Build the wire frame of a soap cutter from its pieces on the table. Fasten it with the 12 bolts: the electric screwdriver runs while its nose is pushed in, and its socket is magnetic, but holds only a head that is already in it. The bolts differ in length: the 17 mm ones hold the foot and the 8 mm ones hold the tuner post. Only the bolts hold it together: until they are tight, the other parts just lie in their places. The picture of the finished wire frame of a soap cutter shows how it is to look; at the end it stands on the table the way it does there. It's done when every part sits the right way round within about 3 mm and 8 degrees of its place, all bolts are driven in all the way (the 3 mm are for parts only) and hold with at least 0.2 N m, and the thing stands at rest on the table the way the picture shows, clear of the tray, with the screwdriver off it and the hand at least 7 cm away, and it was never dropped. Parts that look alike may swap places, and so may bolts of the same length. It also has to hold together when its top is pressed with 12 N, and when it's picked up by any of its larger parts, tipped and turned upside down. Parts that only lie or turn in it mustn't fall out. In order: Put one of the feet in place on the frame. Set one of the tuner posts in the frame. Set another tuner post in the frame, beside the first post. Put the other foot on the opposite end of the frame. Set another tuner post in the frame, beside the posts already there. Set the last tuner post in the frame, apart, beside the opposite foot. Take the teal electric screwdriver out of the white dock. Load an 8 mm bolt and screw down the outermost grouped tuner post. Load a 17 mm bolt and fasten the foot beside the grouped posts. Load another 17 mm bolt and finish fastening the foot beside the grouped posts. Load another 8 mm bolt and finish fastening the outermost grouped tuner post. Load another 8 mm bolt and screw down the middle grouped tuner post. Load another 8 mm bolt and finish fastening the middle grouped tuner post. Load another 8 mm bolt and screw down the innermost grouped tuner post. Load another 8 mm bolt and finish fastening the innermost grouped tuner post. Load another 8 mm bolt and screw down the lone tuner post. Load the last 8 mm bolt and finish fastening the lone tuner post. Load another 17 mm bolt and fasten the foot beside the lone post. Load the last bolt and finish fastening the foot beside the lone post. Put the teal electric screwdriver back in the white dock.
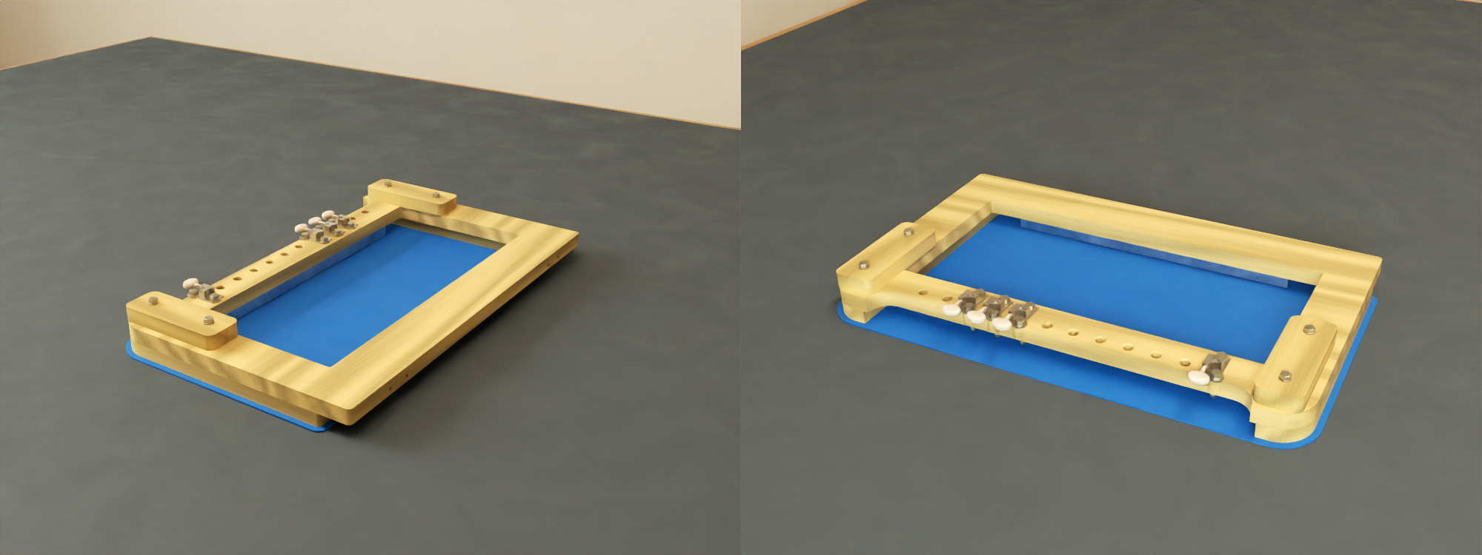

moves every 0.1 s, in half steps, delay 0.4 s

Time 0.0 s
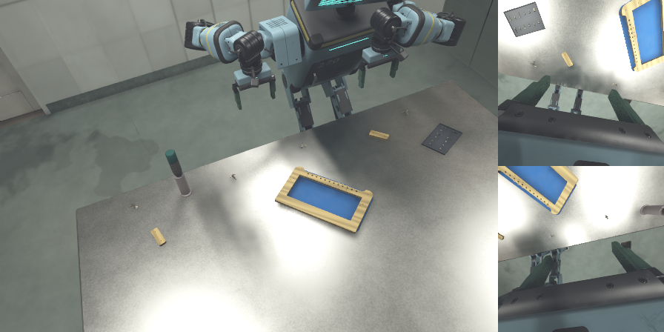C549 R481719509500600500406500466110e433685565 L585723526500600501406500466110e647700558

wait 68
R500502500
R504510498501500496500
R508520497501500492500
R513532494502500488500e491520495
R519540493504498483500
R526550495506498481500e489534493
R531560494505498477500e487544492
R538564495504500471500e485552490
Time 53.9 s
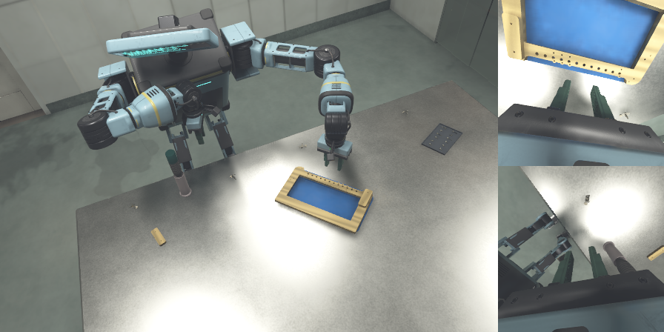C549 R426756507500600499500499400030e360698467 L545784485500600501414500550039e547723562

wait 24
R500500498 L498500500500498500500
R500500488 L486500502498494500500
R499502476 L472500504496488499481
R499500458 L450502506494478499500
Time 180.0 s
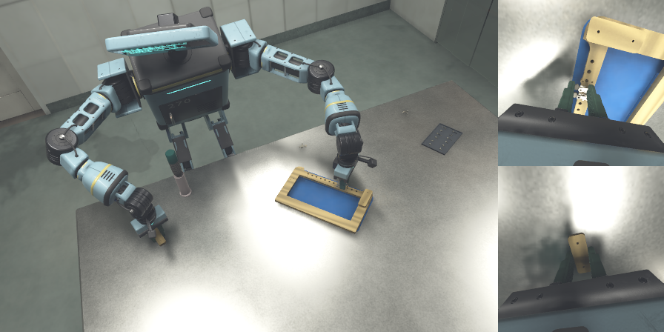C549 R383802432500600499420499440027e323713468 L554797474499600500449500414024e540729548

hold
hold
R500500500 L502502502
R502496500 L502498502
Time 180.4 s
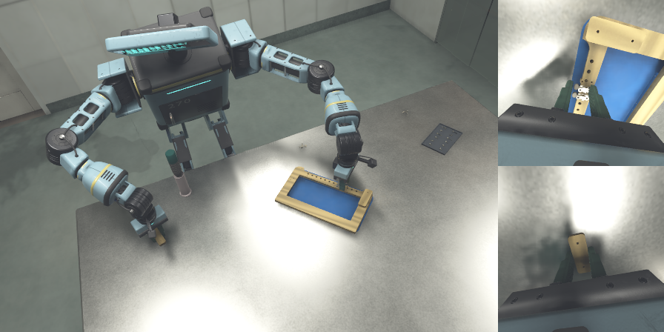C549 R383802432500600499420499440027e323713468 L554797473499600500449499414031e540729548

R502486500 L502486500
R502472500 L500468498
R501458496 L500454498
R505448489e502474502 L500452502
R509444477 L500456502
R517448458 L500466500
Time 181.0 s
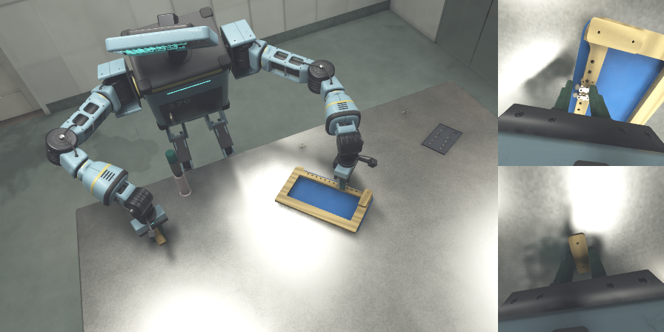C549 R383800432500600499420499440027e322712468 L554795473499600500449500414031e540728548

R517460447 L500482500
R519468443
R516478452
R512486466
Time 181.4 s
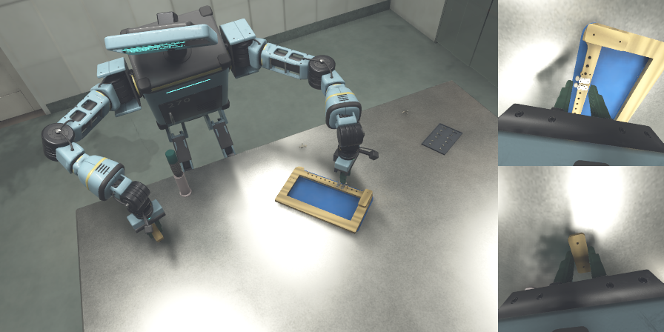C549 R384790430500600499420499440027e323708468 L554786473499600500449499414031e541724549

R506492481
R501498492
hold
hold
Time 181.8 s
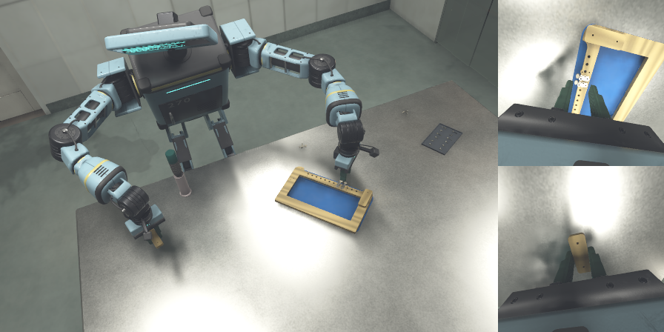C549 R388783419500600500420499440027e330708466 L554784473499600500449500414031e541723549

hold
hold
hold
hold
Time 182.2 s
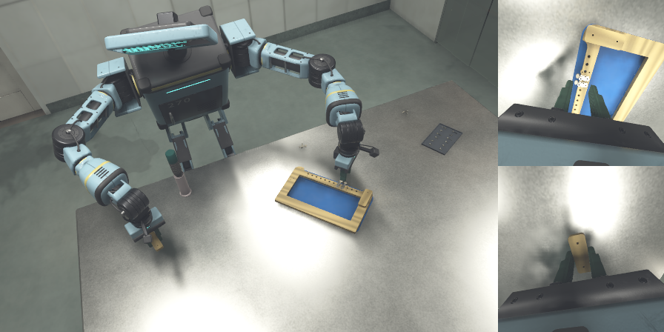C549 R388782416500600499420499440027e332708466 L554784473499600500449500414031e541723549

B500501500
B499504500
B499508500
B498512500
B497515500
B497519500
B496522500
B496525500
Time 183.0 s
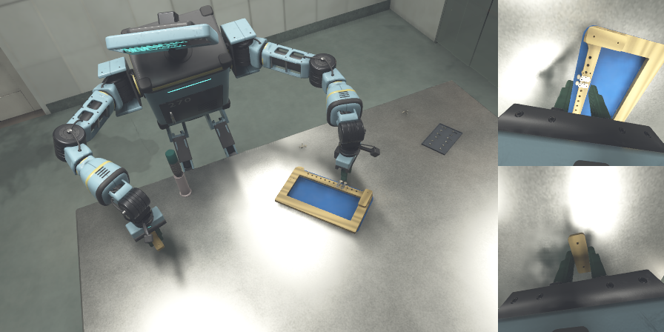C549 R389783417500600499420499440027e334708467 L555784474499600500449500414031e542723550

B495528500
B494531500
B494533501
B494534501
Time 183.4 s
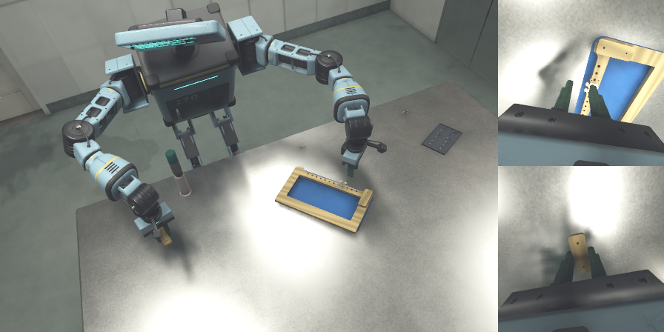C549 R396783421500600499420499440027e340708470 L562784478499600500449500414031e549723554

B494536500
B493537500
B493538500
B493539500
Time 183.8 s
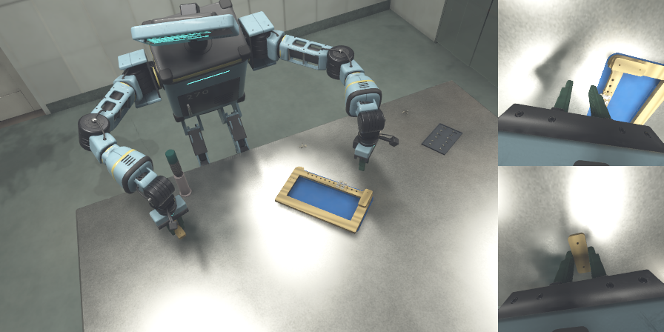C549 R408782428500600499420499440027e352708477 L574784485499600500449500414031e560723561

B493540500
B493539501
B493539501
B494538500
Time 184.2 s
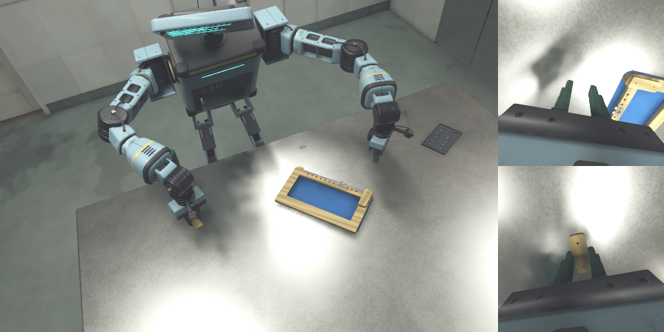C549 R422782436500600499420499440027e366708485 L588784493499600500449500414031e574723569

B494537500
B494535500
B494533500
B494530500
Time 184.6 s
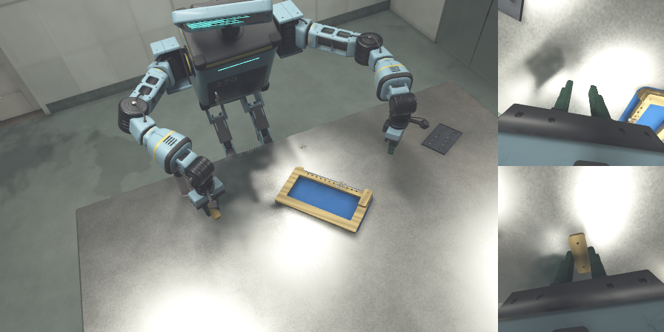C549 R437782444500600499420499440027e381708494 L603784502499600500449500414031e589723578

B495528500
B495526500
B496523500
B497519500
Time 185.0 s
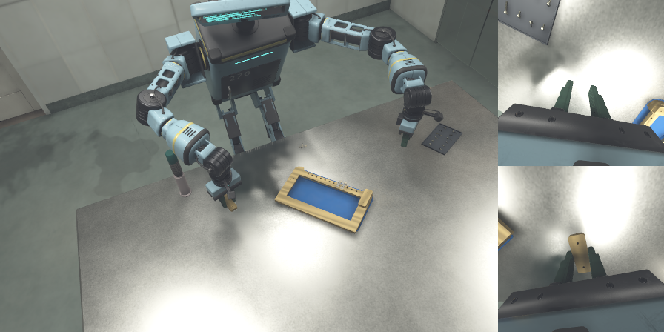C549 R451782452499600499420499440027e394708501 L617784510499600500449500414031e603723585

B497516500
B498512500
B499509500
B499505500
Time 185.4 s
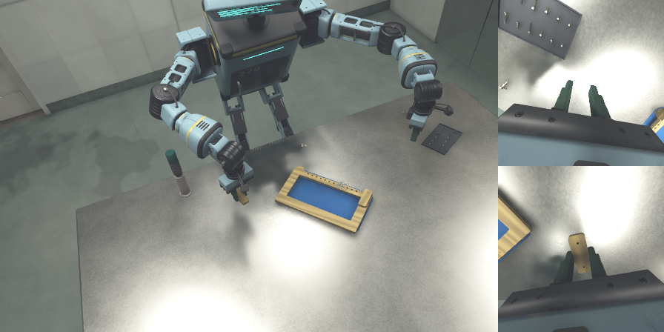C549 R462782458499600499420499440027e406708508 L627784516499600500449500414031e614723592

hold
hold
hold
hold
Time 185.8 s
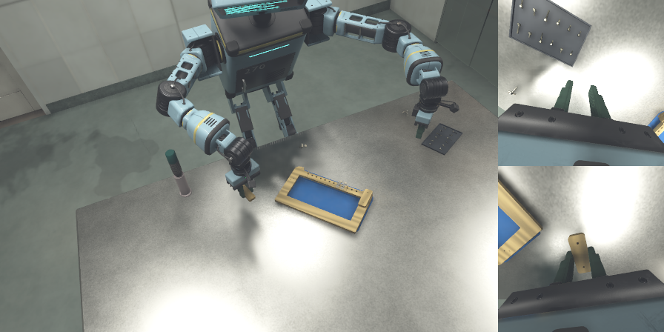C549 R466782461499600499420499440027e410708510 L632784518499600500449500414031e618723594

hold
hold
hold
hold
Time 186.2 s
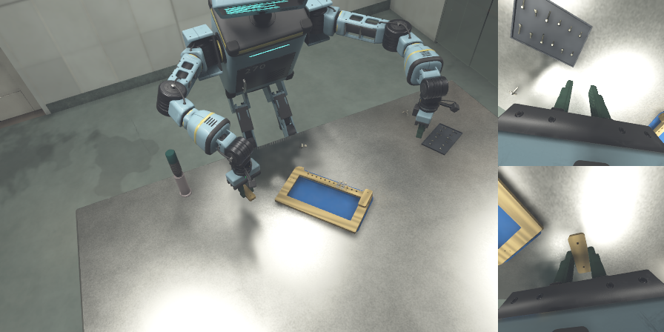C549 R466782461500600499420499440027e409708510 L631784519499600500449500414031e618723594

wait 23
R504500501500502500500
R513500508500510500500
R531500520500522500500
R551500534500536500500
R566502546500548500500
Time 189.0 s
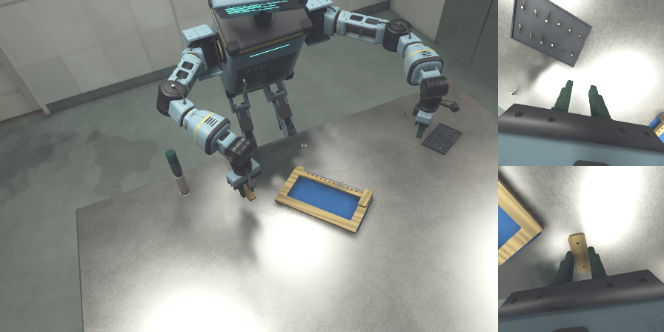C549 R466782461500600499420499440027e410708510 L632784519499600500449500414031e618723594

R580502554500558500500e548484496
R588504557502564500500
R592506557502566500500
R588512559500568500500e568492499
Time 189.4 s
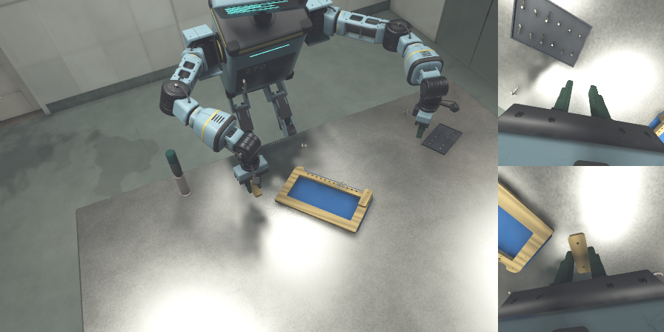C549 R474783466499600499409499458027e412708510 L631784519499600500449500414031e618723594

R593508563500568498500 Le502506502
R586510559500564498500e571494507
R569524550500552500500 Le502504502
R548526530500536500500
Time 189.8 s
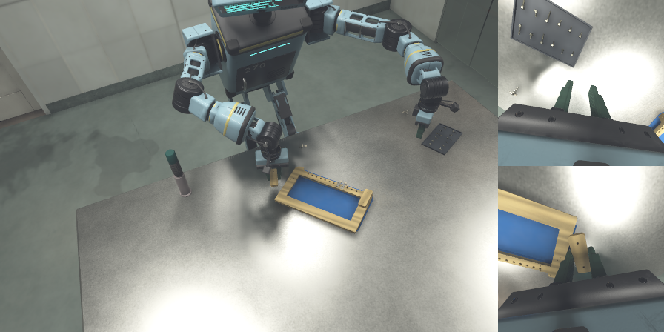C549 R495784480499600500400499510027e428705509 L632784519499600500449500414031e617722594

R526536515500520498500
R507546507
R502528502500502500500
R500518502
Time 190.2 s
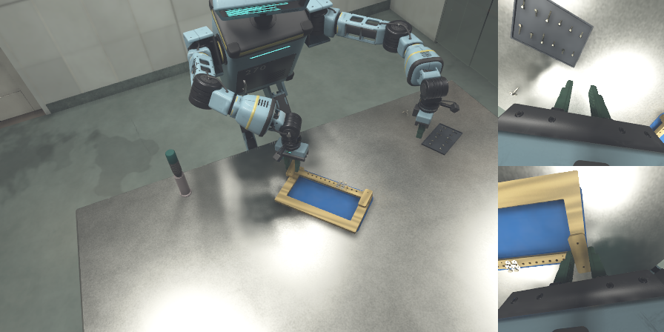C549 R511788490500600499411500546027e442704511 L632783518499600500449499414031e618723594

hold
hold
hold
hold
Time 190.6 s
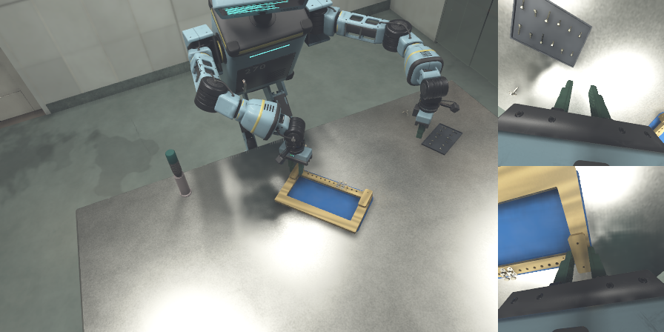C549 R512795491499600500413500550027e444708510 L631784518499600500449500414031e618723594

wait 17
R500502500
R500504498
R498506498
R498506500
hold
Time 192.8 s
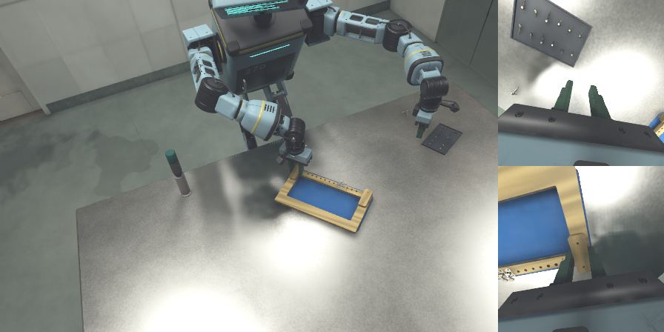C549 R511795491499600500413500550027e444708510 L632784519499600500449500414031e618723594

R500504502
R500506502
R500506500
R500504500
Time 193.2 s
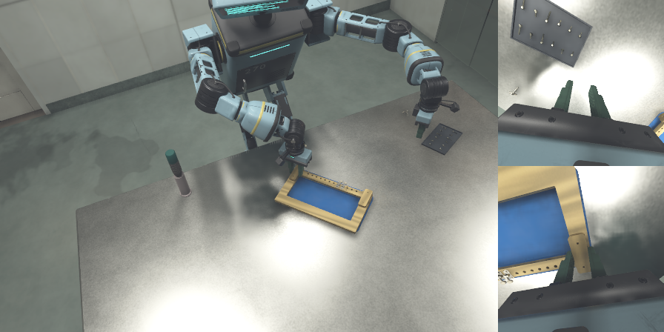C549 R511796491499600500413500550027e444709510 L632784519499600500449500414031e618723594

R500504500
hold
R498504500
hold
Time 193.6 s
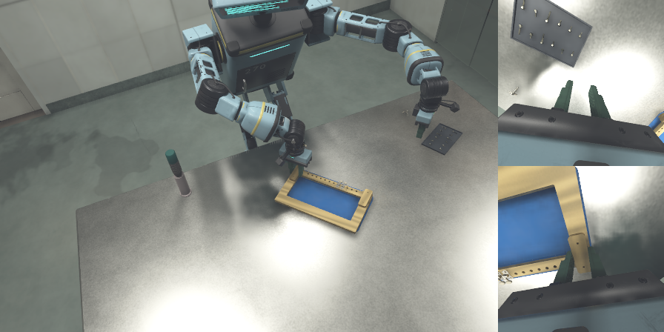C549 R511797491500600500413500550027e444710510 L632784519499600500449500414031e618723594

hold
hold
hold
hold
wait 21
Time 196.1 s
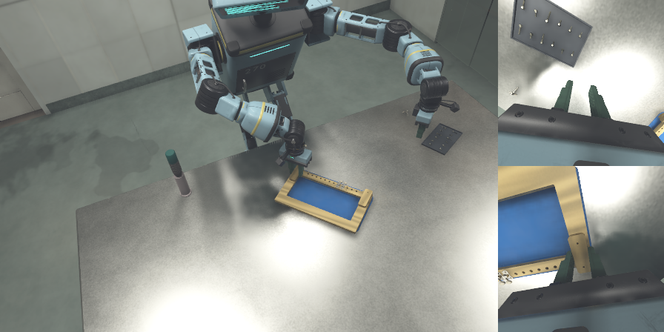C549 R511797491500600499413500550027e444710510 L632784519499600500449500414031e618723594

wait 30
R498504500500500500515
R498504500500500500512
hold
hold
L496500501
R500498500 L484502502500502500500
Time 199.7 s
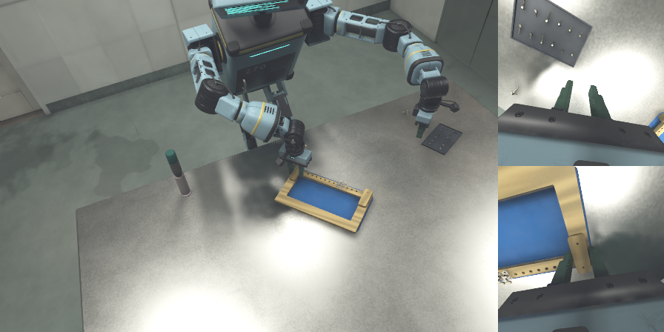C549 R511797491500600499413501550039e444710510 L632784519499600500449500414031e618723594

R500488500 L466502504500504500533
R502470500 L441504510500504500500
R496456501 L419504512500506500500
R484448498 L403506514500508500500
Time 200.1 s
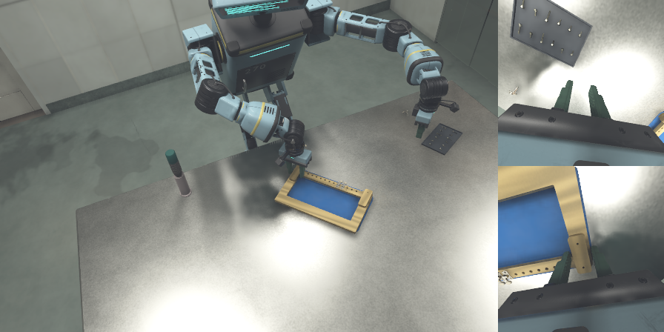C549 R511797491500600499413500550039e444710510 L631784519499600500449500414031e618723594

R464452490 L395506517500508500500
R438462486 L395506517500510500500e500498500
R419476482 L395504517500510502500
R417486478e428484501 L393504516500508502500
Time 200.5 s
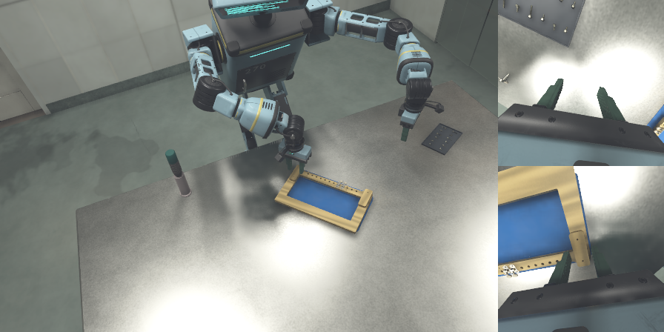C549 R511791491500600499413500550039e442707510 L617785521499600500446500416064e619724597

R427494479 L391508516502508502500e487504475
R448498485 L391506514502510500500
R470496490 L391502512500510500500
R486506498 L388512521500510502500
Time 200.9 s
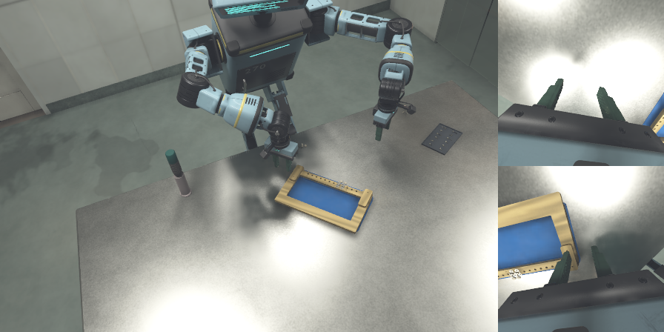C549 R497783488500600499413500550039e430701510 L594786525499600500440499420064e620724598

L388506521500510502500e470504455
L391504518500510500500
L393504516500508500500
L393504516500508500500
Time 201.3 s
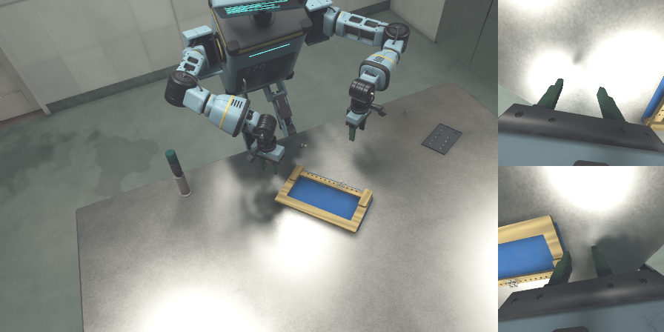C549 R487783485500600499413500550039e420699510 L571787528500600500435500424064e616725591

L393504516500510502500e446506442
L389504514500510502500
L393504514500508500500
L405502512500508500500
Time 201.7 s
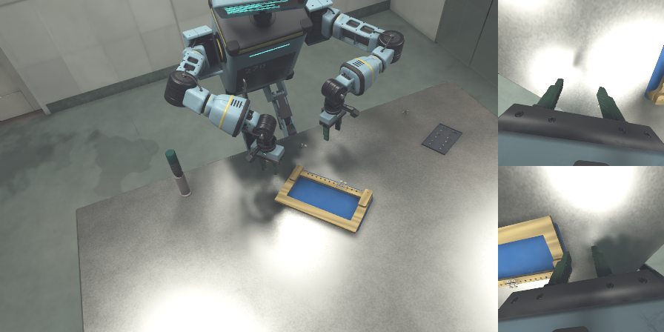C549 R487783485500600499413500550039e420699510 L547788532500600500430500429064e609727581

L423502512500506500500
L449500509500504500500
L470500504500504502500
L488500502500502502500
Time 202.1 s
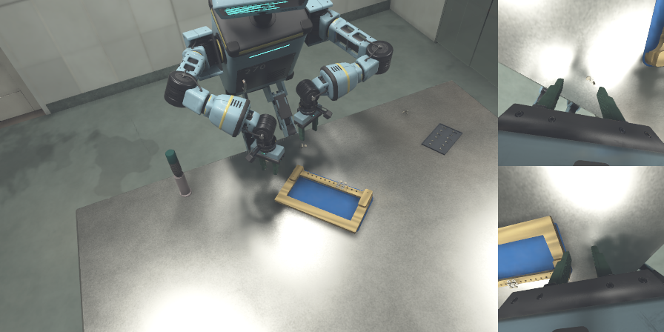C549 R487783485500600499413500550039e420699510 L524789535500600500425500434064e596729569

hold
L500500500
hold
hold
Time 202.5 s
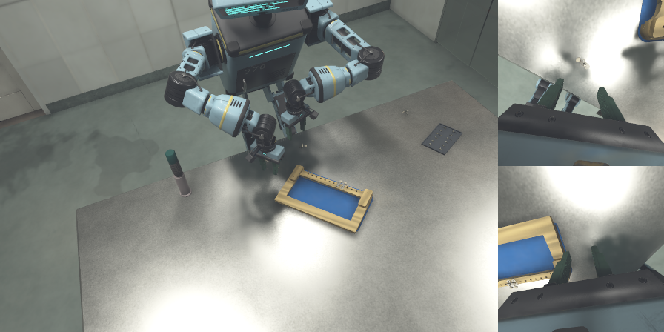C549 R487783485500600499413500550039e420699510 L514789537500600501423500436064e587730563

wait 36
L500500500498504500500
L502500498496512502500
L503498496491524505466e515492510
L505496491483544510500
L506496487475560511500
L510498485471566510500
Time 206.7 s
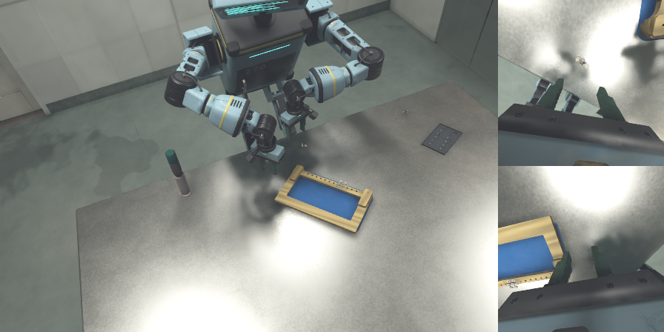C549 R487783485500600499413500550039e420700510 L514789537499600500422499438064e587730563

L510494485467570508500e545496533
L508494485462574505500
L508494485458576501500
L508496485454574500500e544498543
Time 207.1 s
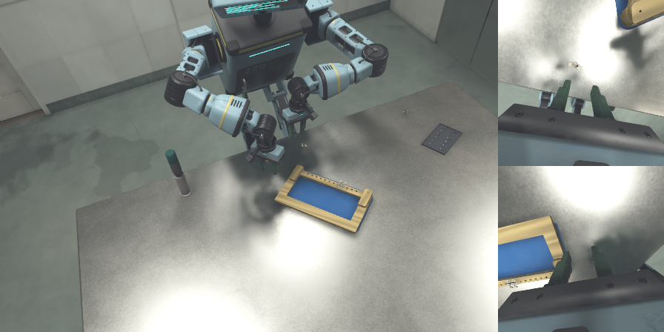C549 R487783485500600499413500550039e420699510 L515789535492599490408488464031e592729567

L508500487455568498500
L509506489463554495500
L505518493471538496500
L503528496481522496500
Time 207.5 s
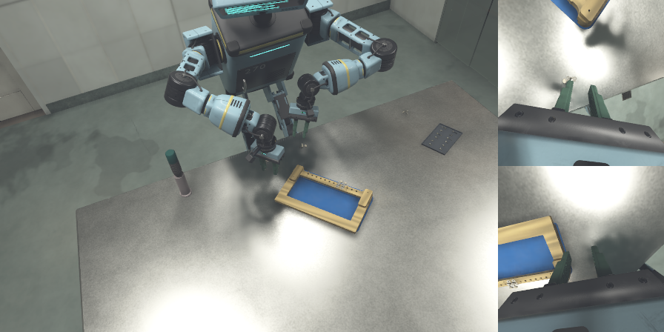C549 R487783485500600499413500550039e420699510 L517787531475592469405484528030e604729577

L502532498490512499500
L502528500
L500518500500500500500
hold
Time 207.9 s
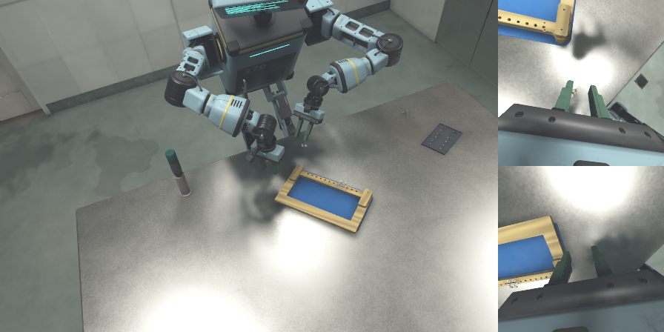C549 R487783485500600499413500550039e420699510 L519789529465584458421497561030e608730582

hold
hold
hold
hold
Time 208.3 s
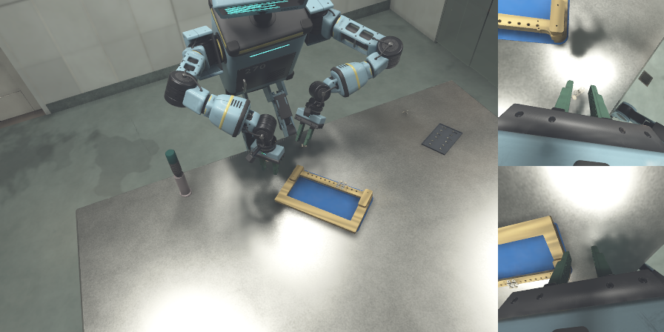C549 R487783485500600499413500550039e420699510 L519795529463582457424500565030e609734583

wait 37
L500502498
L500504498
L500508500
L500512500
L500514500
L500514500
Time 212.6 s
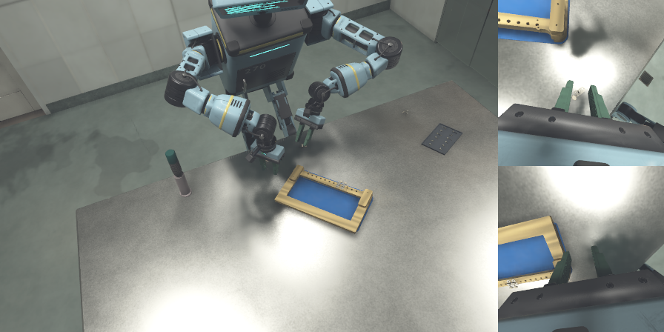C549 R487783485500600499413500550039e420699510 L519795529463582457424500565030e609734583

L500512500
L500508500
hold
L500502500
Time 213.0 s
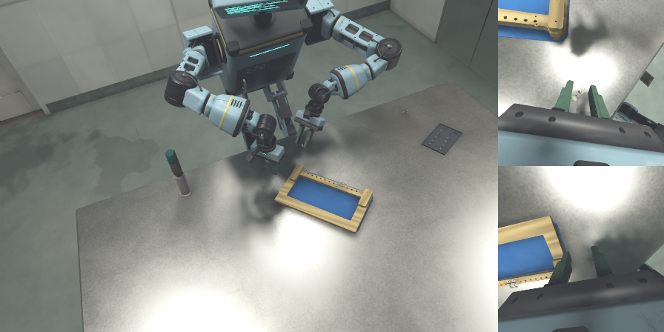C549 R487783485500600499413500550039e420699510 L519797529463582457424500565030e608736583

hold
hold
hold
hold
hold
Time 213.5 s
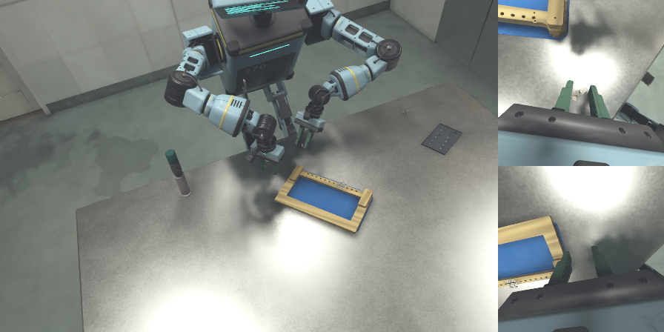C549 R487783485500600499413500550039e420699510 L519799529463582457424500565030e608737583

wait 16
L500502500500500500470
hold
hold
hold
hold
hold
hold
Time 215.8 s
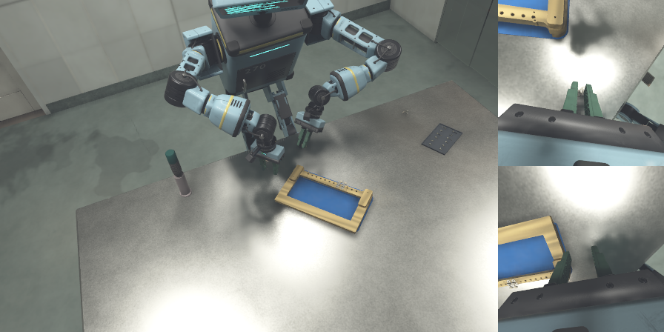C549 R487783485500600499413500550039e420699510 L519799529463582457424500565006e608737583

hold
hold
hold
hold
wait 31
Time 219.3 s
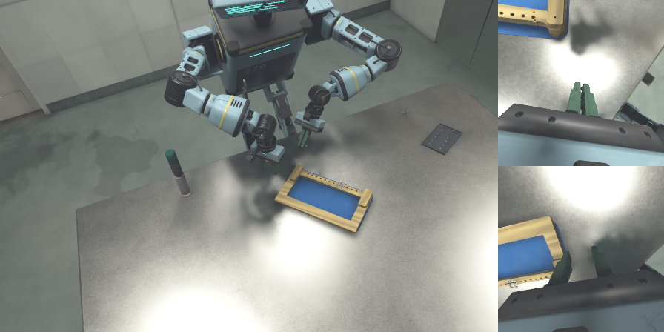C549 R487783485500600499413500550039e420699510 L519799529463582457424500565004e608737583

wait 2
L500498500
L500494500
L500488498
L500476498e501478494
L500462500
L498456502
L498456500
L500466498
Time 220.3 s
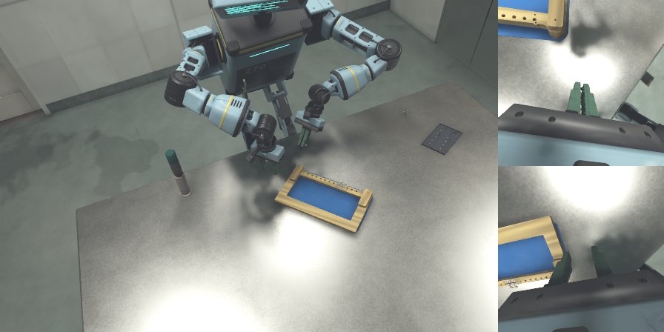C549 R487783485500600499413500550039e420699510 L519796528463582457424500565004e608735583

L500476500
hold
hold
L500500500
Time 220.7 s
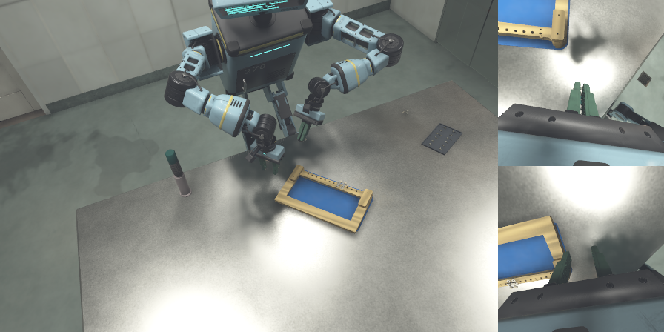C549 R487783485500600499413500550039e420699510 L518788529463582457424500565004e609731582

hold
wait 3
B500502500
B501506500
B501509500
